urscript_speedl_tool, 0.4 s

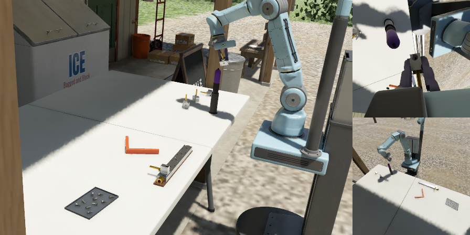R 268 423 1960, 25 95 -20, 91 -30 -28, 19. Base. Camera 720, 3 36 93, 100 -9 0

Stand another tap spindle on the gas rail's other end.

speedl(in_tool([-0.237, -0.001, 0.025, -0.03, 0.04, 0.57]), a=5)
rq_move(255)
set_base([0.000, 0.000, 0.000])
